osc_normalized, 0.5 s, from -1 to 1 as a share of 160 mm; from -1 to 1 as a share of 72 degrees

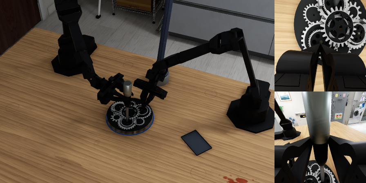R 348 5 190, 16 98 -11, 99 -16 -2, 29. L 241 24 43, 37 -16 -92, -5 -99 16, 0. Camera 1323 502 1231, -66 -31 -68, -41 91 -1

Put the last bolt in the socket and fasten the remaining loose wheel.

[-0.010, -0.003, 0.003, 0.004, -0.007, -0.002, 0.45, 0.000, 0.000, 0.000, 0.000, 0.000, 0.000, 1.00]
